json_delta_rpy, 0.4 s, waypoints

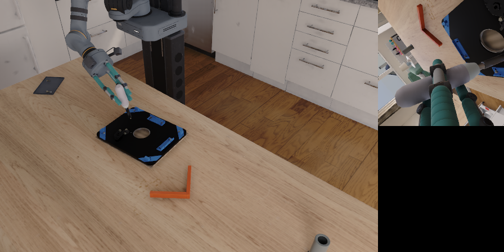R 537 489 949, 1 88 -48, 22 -47 -85, 45. Base. Camera 1112 1354 1651, -56 -53 -64, -68 73 0

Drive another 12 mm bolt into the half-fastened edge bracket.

{"arm": {"position": {"x": -17.3, "y": 114.5, "z": 6.4}, "rotation": {"roll": 8.7, "pitch": -11.4, "yaw": 12.4}, "grip": 0.24}, "base": {"forward": 0.0, "left": -0.1, "turn_left": 0.0}}
